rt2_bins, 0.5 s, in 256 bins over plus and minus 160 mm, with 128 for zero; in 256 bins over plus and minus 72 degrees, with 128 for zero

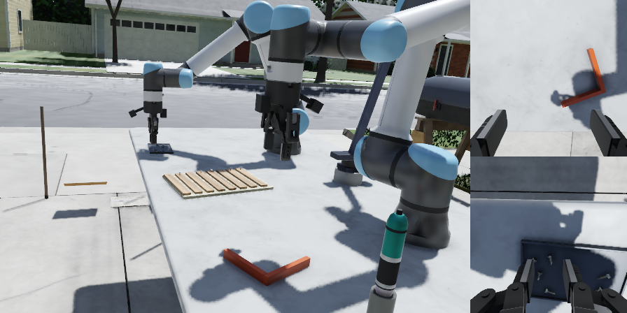R 645 -439 57, -1 9 -100, 2 -100 -9, 32. L 480 399 231, 0 0 -100, -1 100 0, 85. Camera 846 1185 443, -31 -91 -26, -95 31 7

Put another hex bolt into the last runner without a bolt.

0 128 129 119 128 128 128 159 128 128 128 128 128 128 0
